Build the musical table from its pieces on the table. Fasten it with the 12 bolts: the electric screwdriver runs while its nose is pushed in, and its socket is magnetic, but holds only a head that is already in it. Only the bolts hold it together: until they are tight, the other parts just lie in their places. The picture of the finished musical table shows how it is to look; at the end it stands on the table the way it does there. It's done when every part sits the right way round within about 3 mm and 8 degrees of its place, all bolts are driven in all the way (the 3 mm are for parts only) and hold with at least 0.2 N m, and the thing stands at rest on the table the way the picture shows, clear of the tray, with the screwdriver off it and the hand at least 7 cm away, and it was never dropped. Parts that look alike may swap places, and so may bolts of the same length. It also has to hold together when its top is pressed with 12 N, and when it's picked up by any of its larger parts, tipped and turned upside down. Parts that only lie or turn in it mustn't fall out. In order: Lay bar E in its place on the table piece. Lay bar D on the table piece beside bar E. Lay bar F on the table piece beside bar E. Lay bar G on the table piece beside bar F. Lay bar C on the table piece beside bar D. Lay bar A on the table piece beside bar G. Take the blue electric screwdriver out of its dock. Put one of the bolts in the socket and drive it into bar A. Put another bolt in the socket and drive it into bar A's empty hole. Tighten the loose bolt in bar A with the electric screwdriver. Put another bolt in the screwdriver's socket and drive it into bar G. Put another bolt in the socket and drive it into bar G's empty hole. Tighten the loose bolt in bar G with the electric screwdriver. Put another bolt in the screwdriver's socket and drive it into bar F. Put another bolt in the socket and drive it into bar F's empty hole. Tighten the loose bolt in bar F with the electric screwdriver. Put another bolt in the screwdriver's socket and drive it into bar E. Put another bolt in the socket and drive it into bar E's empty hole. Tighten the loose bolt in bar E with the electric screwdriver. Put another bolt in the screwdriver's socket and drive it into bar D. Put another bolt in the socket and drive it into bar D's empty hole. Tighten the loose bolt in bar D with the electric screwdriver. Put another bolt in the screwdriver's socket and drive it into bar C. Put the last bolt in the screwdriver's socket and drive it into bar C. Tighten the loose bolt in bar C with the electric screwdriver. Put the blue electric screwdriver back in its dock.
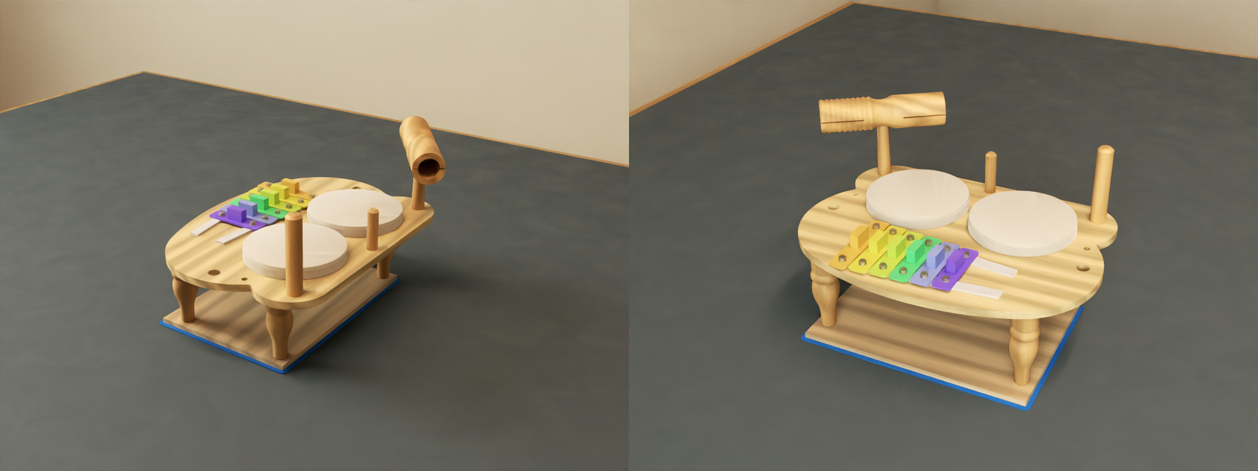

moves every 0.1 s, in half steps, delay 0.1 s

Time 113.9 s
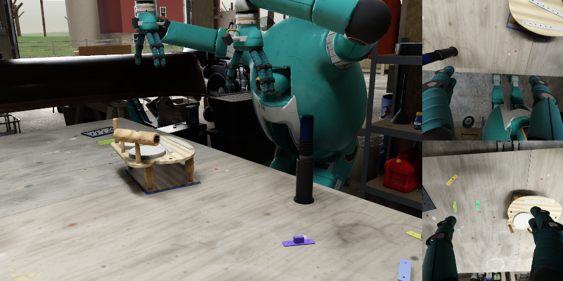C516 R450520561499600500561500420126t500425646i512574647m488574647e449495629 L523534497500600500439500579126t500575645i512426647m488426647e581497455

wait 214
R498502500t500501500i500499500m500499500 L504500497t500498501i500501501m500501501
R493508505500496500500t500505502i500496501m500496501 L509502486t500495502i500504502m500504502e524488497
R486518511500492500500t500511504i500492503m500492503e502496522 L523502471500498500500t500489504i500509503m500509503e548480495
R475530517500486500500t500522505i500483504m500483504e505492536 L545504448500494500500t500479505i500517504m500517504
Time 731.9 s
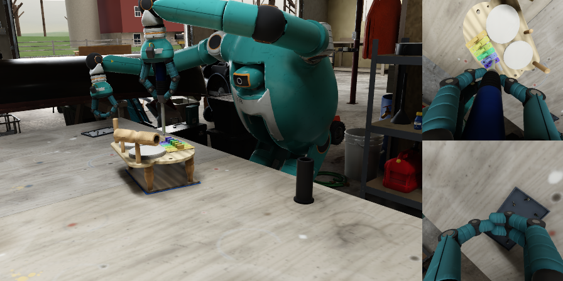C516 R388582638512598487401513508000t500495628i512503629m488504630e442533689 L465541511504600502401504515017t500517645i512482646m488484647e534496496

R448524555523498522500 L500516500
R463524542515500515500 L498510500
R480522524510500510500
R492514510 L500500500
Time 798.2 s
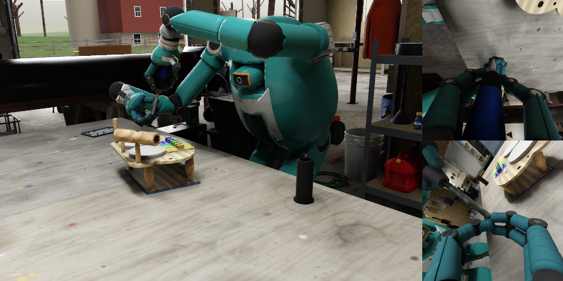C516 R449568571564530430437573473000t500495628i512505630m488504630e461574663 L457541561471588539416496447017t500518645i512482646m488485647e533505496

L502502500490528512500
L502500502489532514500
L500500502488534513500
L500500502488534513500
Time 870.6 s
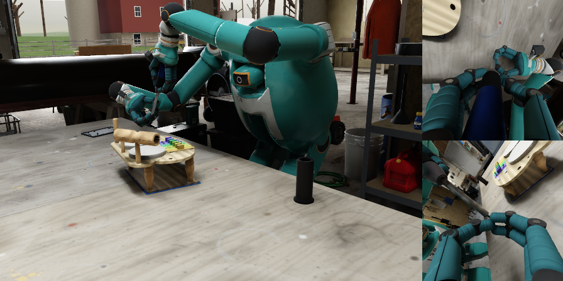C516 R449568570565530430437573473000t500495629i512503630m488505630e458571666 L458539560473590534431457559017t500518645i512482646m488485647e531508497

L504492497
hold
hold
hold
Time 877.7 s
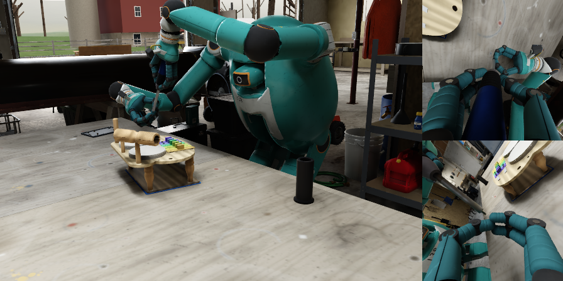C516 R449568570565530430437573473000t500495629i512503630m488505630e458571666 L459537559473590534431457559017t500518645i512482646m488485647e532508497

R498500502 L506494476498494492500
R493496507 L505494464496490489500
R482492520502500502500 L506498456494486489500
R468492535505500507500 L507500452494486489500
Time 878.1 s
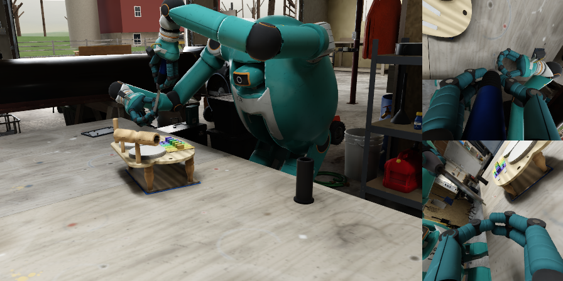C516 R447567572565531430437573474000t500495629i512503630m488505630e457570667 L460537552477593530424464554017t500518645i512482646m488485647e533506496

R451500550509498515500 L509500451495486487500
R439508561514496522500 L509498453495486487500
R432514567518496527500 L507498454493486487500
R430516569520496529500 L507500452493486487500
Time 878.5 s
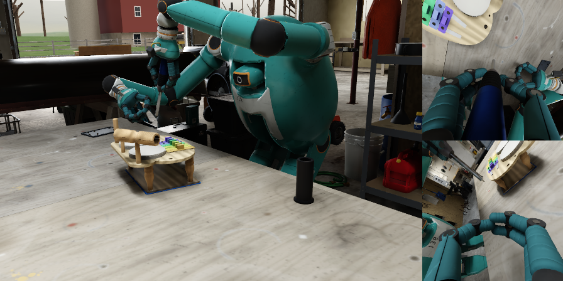C516 R437568583561544434428566478000t500495629i512503630m488505630e451562673 L462537542482595525417472548017t500518645i512482646m488485647e535503494

R429514573522496528500 L504500450493484487500
R429514573522496530500e472442532 L504498450491484487500
R431514575522494530500 L508498449492486489500
R432516577522494528500 L510502449492486489500
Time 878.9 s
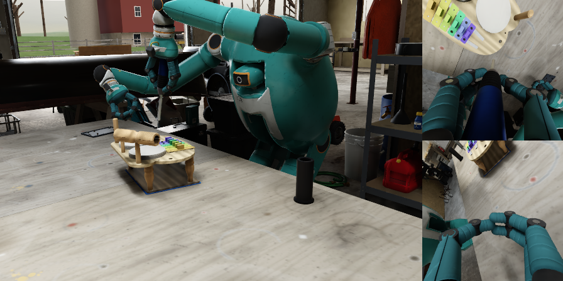C516 R421572600551566445416552485000t500495629i512503630m488505630e445550680 L463537531489598518410483539017t500518645i512482646m488485647e536501494

R431520575522494528500e483446526 L508502449492484489500
R433520572522492528500e483438528 L506500450492484489500
R433518574522492528500 L506500450492486489500
R435518574524494528500 L507502452490486490500
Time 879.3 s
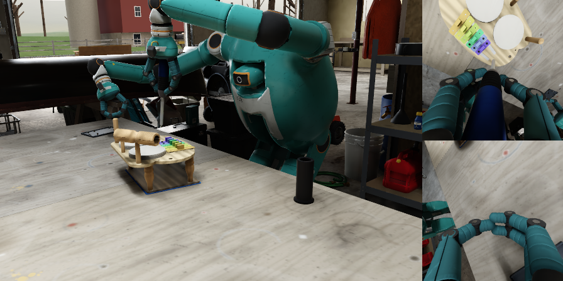C516 R405577617538584460407536488000t500495629i512503630m488505630e442538685 L465538520495599511405492529017t500518645i512482646m488485647e537499494

R435516572524494528500 L507502452490484490500
R432514570524492528500 L507502454492484489500
R432514570524492528500 L505508462492488491500e502484502
R434516570526492528500 L503514475493490495500
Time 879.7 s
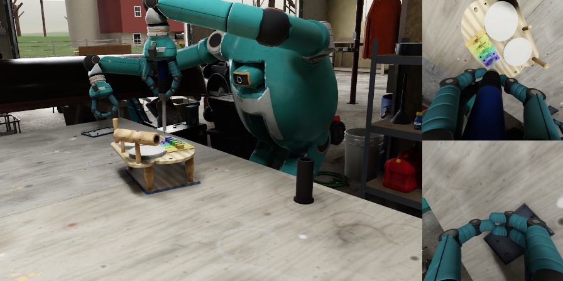C516 R389581635519596480402516487000t500495629i512503630m488505630e441532687 L467539508503600504402502517017t500518645i512482646m488485647e537497494

R434520570525492526500 L504518487495494497500e502494500
R437520563523492524500 L502516498498498498500
R450524549520494518500 L500512502
R465526531515496513500 L500510502
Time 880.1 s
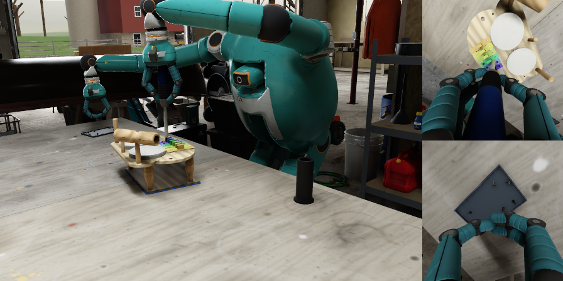C516 R376585649504600496401503483000t500495629i512503630m488505630e439529686 L467543507504600502401504514017t500518645i512482646m488485647e537497494

R483520516 L500504500
R495512505501498504500 L500500498
hold
hold
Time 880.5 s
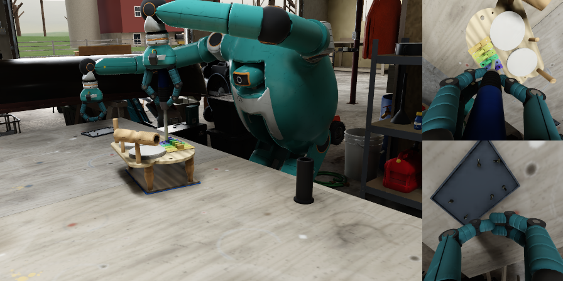C516 R373589652499600500402500481000t500495629i512503630m488505630e440530685 L467544506504600502401504514017t500518645i512482646m488485647e537497494

hold
hold
hold
hold
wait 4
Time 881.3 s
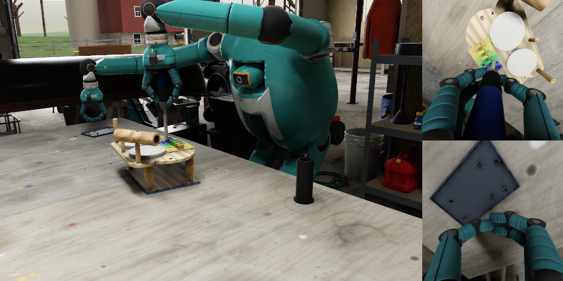C516 R373589652499600500402499481000t500495629i512503630m488505630e440530686 L467544507504600502401504515017t500518645i512482646m488485647e537497494

hold
hold
hold
hold
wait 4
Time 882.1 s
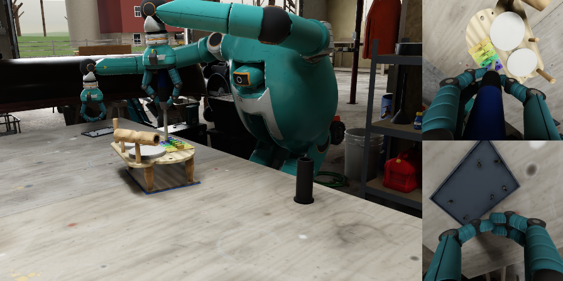C516 R373589652499600500402499481000t500495629i512503630m488505630e440530686 L467544507504600502401504515017t500518645i512482646m488485647e537497494

hold
hold
hold
hold
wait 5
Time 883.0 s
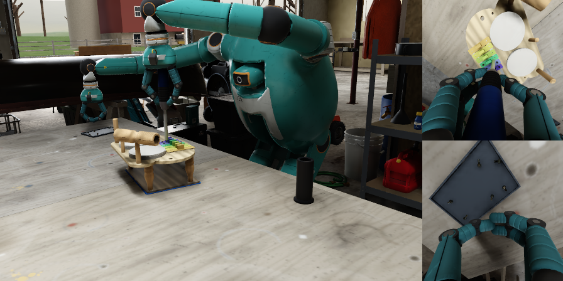C516 R373589652499600500402499481000t500495629i512503630m488505630e440530686 L467544507504600502401504515017t500518645i512482646m488485647e537497494

Li500527486
hold
hold
hold
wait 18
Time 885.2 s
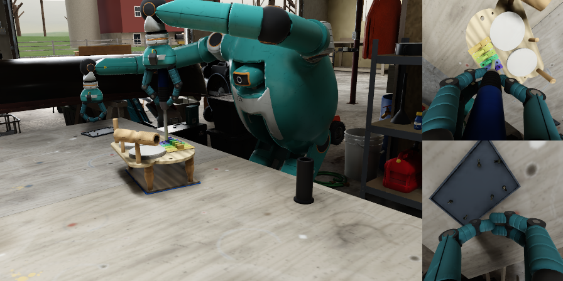C516 R373589652499600500402499481000t500495629i512503630m488505630e440530686 L467544507504600502401504515017t500518645i512482646m488485647e537497494

hold
hold
hold
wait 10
L498500498
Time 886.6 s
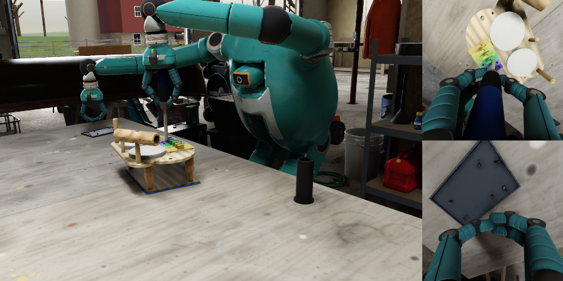C516 R373589652499600500402499481000t500495629i512503630m488505630e440530686 L467544506504600502401504515017t500518645i512482646m488485647e537497494

L496502493
L496502491
L497502495
hold
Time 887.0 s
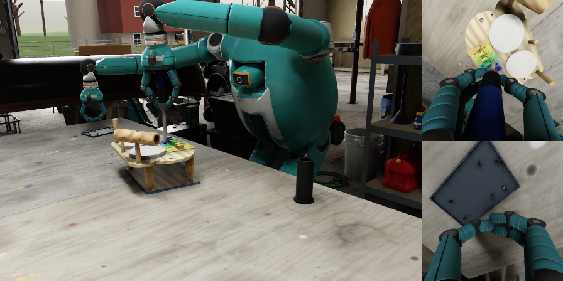C516 R373589652499600500402499481000t500495629i512503630m488505630e440530686 L466544505504600502401504515017t500518645i512482646m488485647e537497494

L500502500
L500502500
L502502500
L502502502
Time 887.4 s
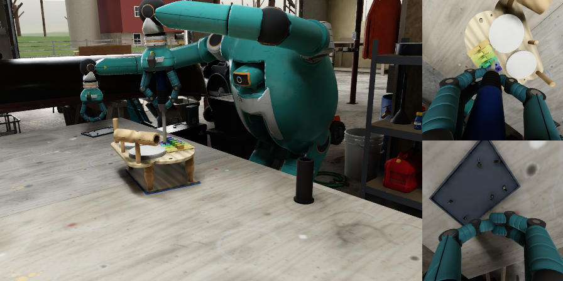C516 R373589652499600500402499481000t500495629i512503630m488505630e440530686 L466545505504600502401504515017t500518645i512482646m488485647e537498494

L502502502
L500502502
L498502502
hold
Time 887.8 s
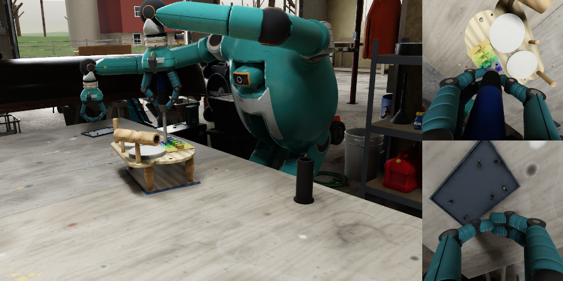C516 R373589652499600500402499481000t500495629i512503630m488505630e440530686 L466545506504600502401504515017t500518645i512482646m488485647e537498494

L496502499
hold
L499502496
L504498497
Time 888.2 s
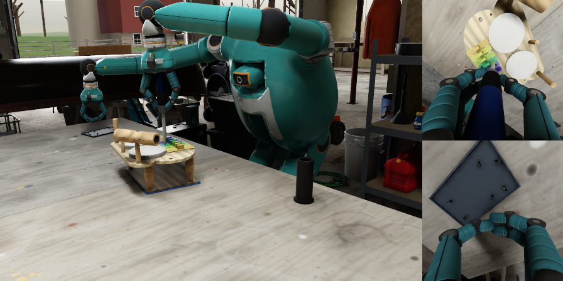C516 R373589652499600500402499481000t500495629i512503630m488505630e440530686 L466546505505600502401504515017t500518645i512482646m488485647e537498494

L504498499
L502500502
L503500504
L501502504
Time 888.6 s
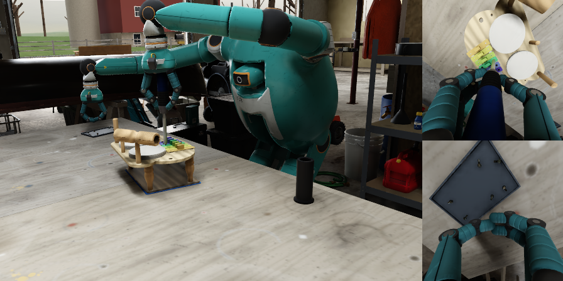C516 R373589652499600500402499481000t500495629i512503630m488505630e440530686 L466546505504600502401504514017t500518645i512482646m488485647e537498494

hold
L500502502
L498502502
hold
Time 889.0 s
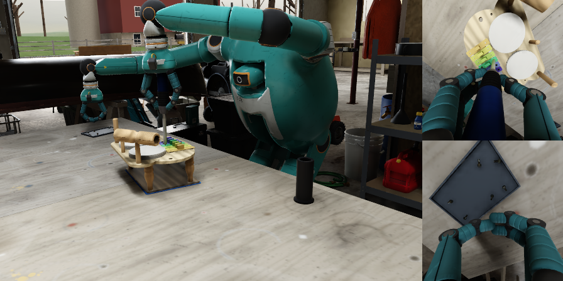C516 R373589652499600500402499481000t500495629i512503630m488505630e440530686 L466547505504600502401504514017t500518645i512482646m488485647e537498494

L498502500
L498502498
L499500496
hold
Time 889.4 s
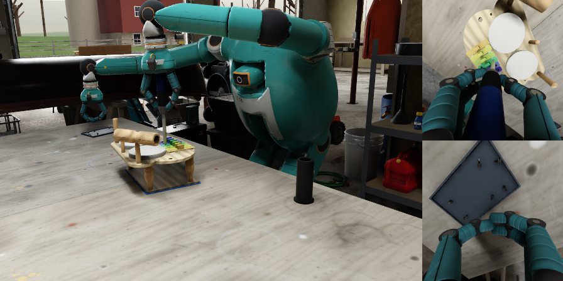C516 R373589652499600500402499481000t500495629i512503630m488505630e440530686 L466547505504600502401504515017t500518645i512482646m488485647e537498494

R500500500 L502502498
L504502499
L505500503
L501500504
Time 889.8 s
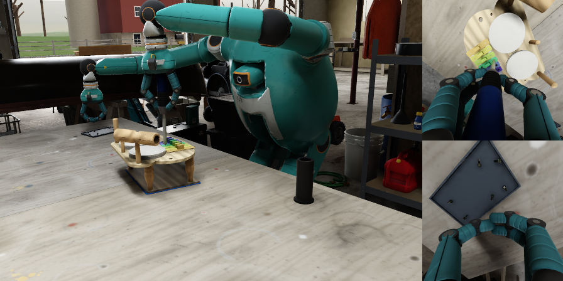C516 R373589652499600500402499481000t500495629i512503630m488505630e440530686 L466546505504600502401503514017t500518645i512482646m488485647e537498493

L499502504
L496502503
L496500501
L498500498
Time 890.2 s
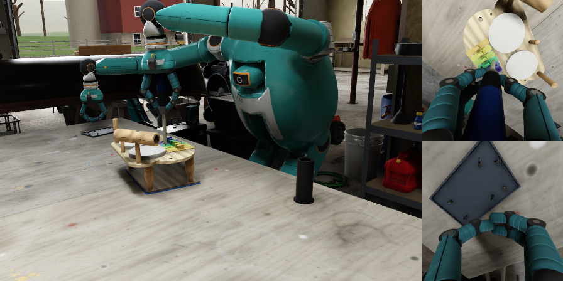C516 R373589652499600500402499481000t500495629i512503630m488505630e440530686 L466547505504600501401504514017t500518645i512482646m488485647e537498494

L499500496
hold
L502500500
hold
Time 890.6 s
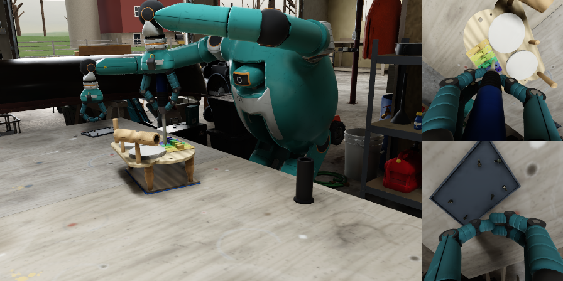C516 R373589652499600500402499481000t500495629i512503630m488505630e440530686 L466546505504600502401504515017t500518645i512482646m488485647e537498494

hold
hold
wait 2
Le496522501
hold
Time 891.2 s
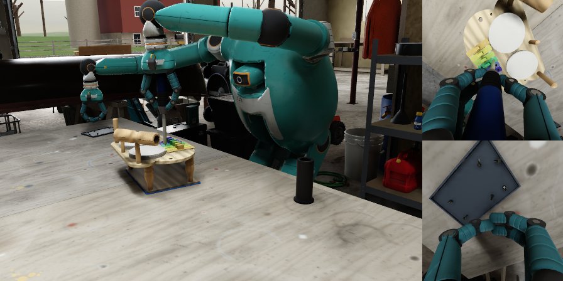C516 R373589652499600500402499481000t500495629i512503630m488505630e440530686 L466546505504600502401504515017t500518645i512482646m488485647e537500494

hold
hold
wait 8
Lm500516494
hold
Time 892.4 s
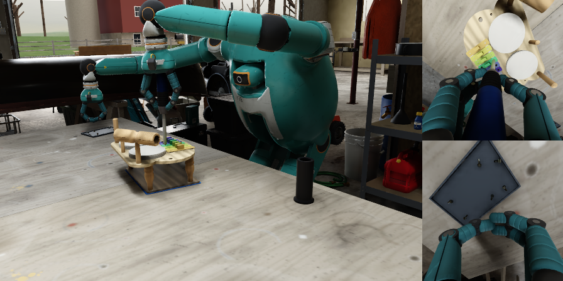C516 R373589652499600500402499481000t500495629i512503630m488505630e440530685 L466546505504600502401504515017t500518645i512482646m488485647e537501494

hold
hold
hold
hold
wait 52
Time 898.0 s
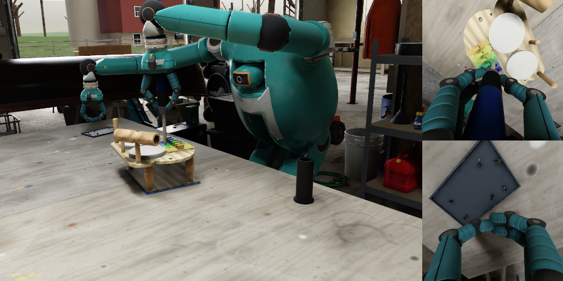C516 R373589652499600500402499481000t500495629i512503630m488505630e440530685 L466546505504600502401504515017t500518645i512482646m488485647e537501494

Li500527487m500516493
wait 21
R500502498 L500502502
R498506492502502500500 L500504502
R497512486 L500508500
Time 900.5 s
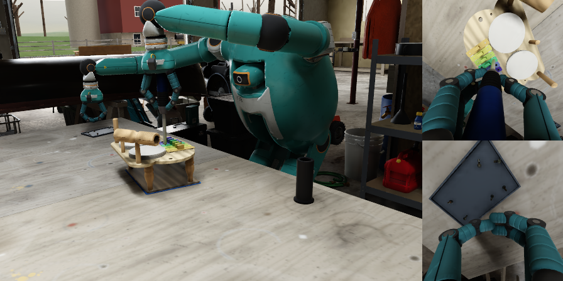C516 R373589651499600501402500482000t500495629i512503630m488505630e439530685 L466547505504600502401504514017t500518645i512482646m488485647e537501494

R496518480500502500500 L500512500
R495522476 L500512500
R496524478500502500500
R497522482500502500500 L500510500
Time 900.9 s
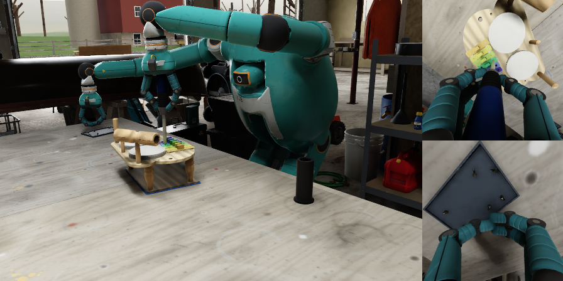C516 R372595646500600501401500483000t500495629i512503630m488505630e438533680 L466547505504600502401504514017t500518645i512482646m488485647e537502494

R496516493
R498512498
R500508500
hold
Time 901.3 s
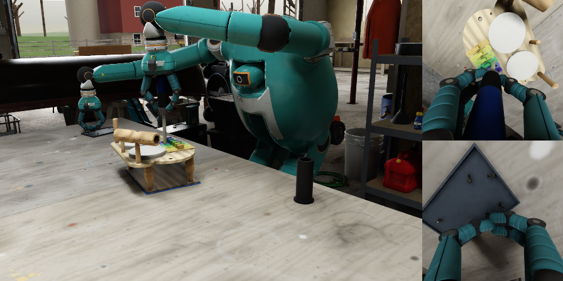C516 R372597646500600501401500484000t500495629i512503630m488505630e438534679 L466547505504600502401504514017t500518645i512482646m488485647e537502494

R500502498
R502500500 L500510500
R504500499
R504500499
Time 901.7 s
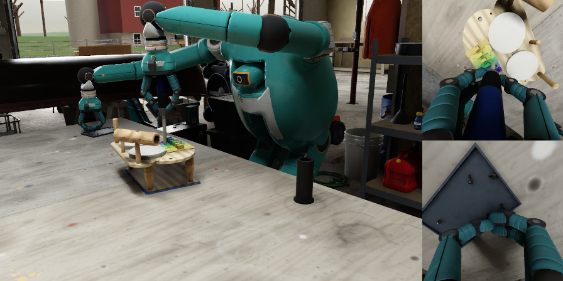C516 R372597646500600501401500484000t500495629i512503630m488505630e438534679 L466548505504600502401504514017t500518645i512482646m488485647e537502494

R507500495
R509500494
R509500492
R511500492
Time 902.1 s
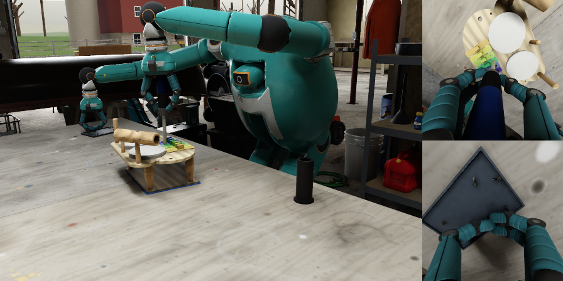C516 R374597644499600501401500484000t500495629i512503630m488505630e439534681 L466548505504600502401504514017t500518645i512482646m488485647e537502494

R511502492
R511502494
R509500494 L500508498
R509498494t500501499
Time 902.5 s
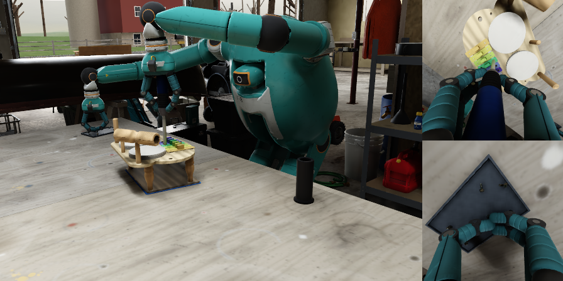C516 R377597643499600501401500484000t500495629i512503630m488505630e440535682 L466548505504600502401504515017t500518645i512482646m488485647e537502494

R507498495 L500510500
R505494497e503506504
R500488500
R499484506
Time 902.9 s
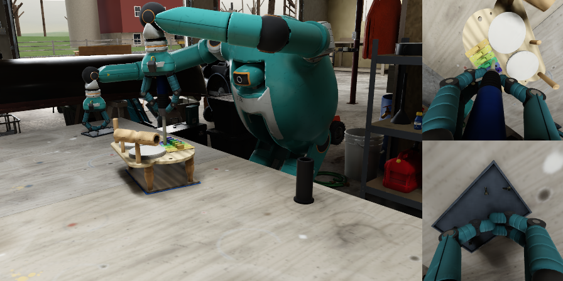C516 R377595643500600501401500484000t500495628i512503630m488505630e440535683 L466548505504600502401504514017t500518645i512482646m488485647e537502494

R497480515 L498508500
R500480520
R500478522 L500510500m500515494
R500480522
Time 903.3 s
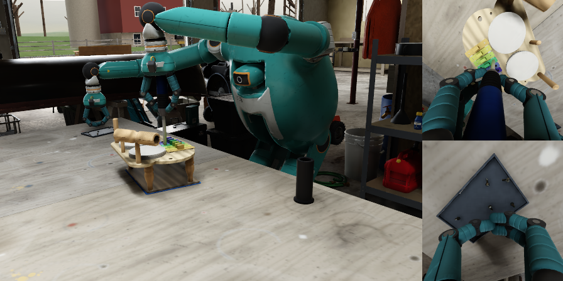C516 R377591646499600501401499484000t500495628i512503630m488505630e440532686 L466548505504600502401504514017t500518645i512482646m488485647e536502494

R500484518
R498490511
R499496504 L500508500
hold
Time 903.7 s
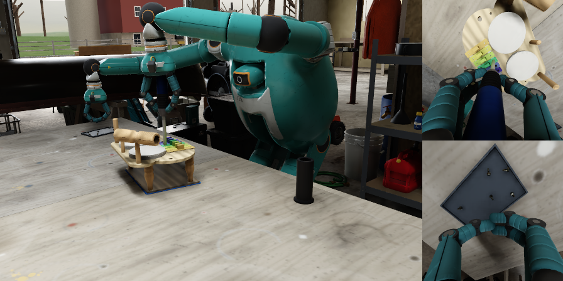C516 R377589649500600501401500484000t500495628i512503630m488505630e441530688 L466548505504600502401504514017t500518645i512482646m488485647e536502494

L500510500
R500500498 L500508498
L500506500
L500502500
L502498500
L502498500
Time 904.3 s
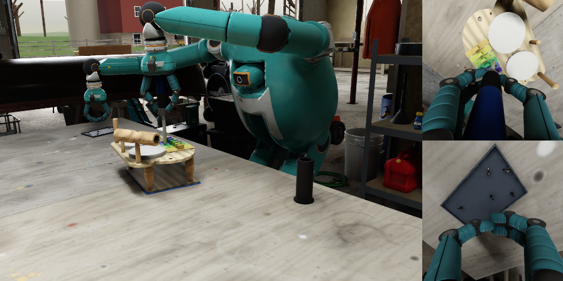C516 R377589649500600501401500484000t500495628i512503630m488505630e441530688 L466547505504600502401504515017t500518645i512482646m488485647e536502494

hold
hold
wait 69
R500502500500502500500
R501506496500508500500
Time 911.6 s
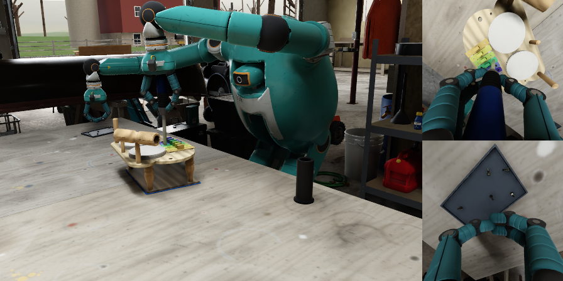C516 R377589649500600501401500485000t500495628i512503630m488505630e441530688 L466547505504600502401504515017t500518645i512482646m488485647e537502494

R502514487500518500500
R504522479500530500500t500499500i500502500m500501500
R503526475500536500500t500495501i500506501m500504501
R504528477500532500500t500492501i500508501m500506501
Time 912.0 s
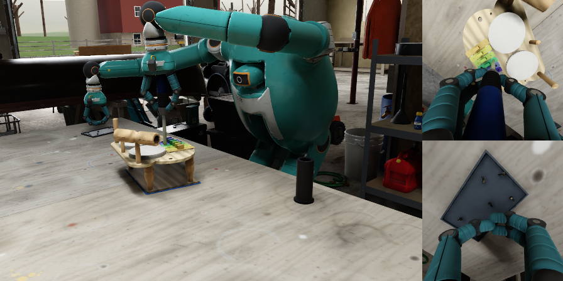C516 R378593645500600501400500504000t500494629i512505630m488506630e441533685 L466547505504600502401504515017t500518645i512482646m488485647e537502494

R503526483500524500500
R503518493
R502510498m500502500
R500506500500500500500
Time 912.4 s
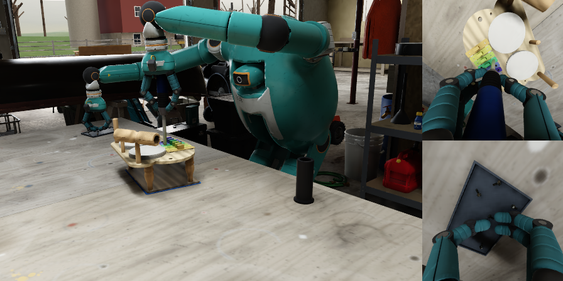C516 R378597643500600501401500515006t500487629i512511631m488511631e441536684 L466547505504600502401504515017t500518645i512482646m488485647e537502494

hold
R500500502
hold
hold
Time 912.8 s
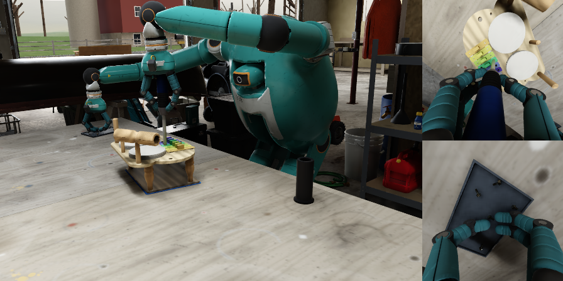C516 R378597643500600501401500515007t500487629i512511631m488512631e441536684 L466547505504600502401504515017t500518645i512482646m488485647e537502494

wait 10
R500502500t500505500i500495500m500495500
hold
Rt500505500i500495500m500495500
Rt500504500i500496500m500495500
Rt500500499i500499499m500499499
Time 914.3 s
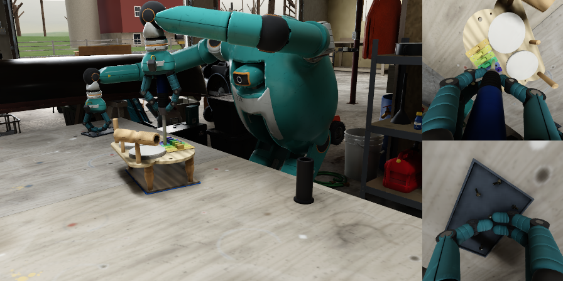C516 R378598643500600501401500515000t500492629i512507631m488507631e441536684 L466547505504600502401504515017t500518645i512482646m488485647e537502494

Rt500502498i500497498m500498498
Rm500498499
Rt500502499
hold
